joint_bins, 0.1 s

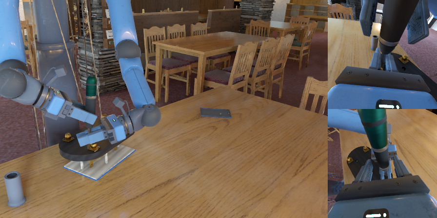R joints 11 10 97 60 -100 102, 518 -105 217, 13 84 -53, 99 -14 2, 60. L joints -15 30 40 80 -82 71, 516 -129 141, -19 -96 -20, -98 19 0, 14. Torso joints 724. Base. Camera 1291 -403 573, -74 55 -38, 58 81 3

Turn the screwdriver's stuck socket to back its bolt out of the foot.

128 128 128 128 128 128 161 128 124 135 130 133 132 0 128 128 128 128
